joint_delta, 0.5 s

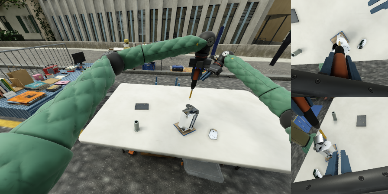R joints 78 42 -56 67 -62 107 -80, 904 -329 371, -30 65 -70, 91 42 0, 8. L joints 100 4 -82 78 -82 98 58, 786 -232 424, 1 -3 -100, -28 -96 2, 29. Torso joints 661. Base. Camera 155 5 678, 82 12 -56, 14 -99 -1

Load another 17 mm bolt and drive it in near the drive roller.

R500500500502500500501501 L491485485494496500532471 B500500500
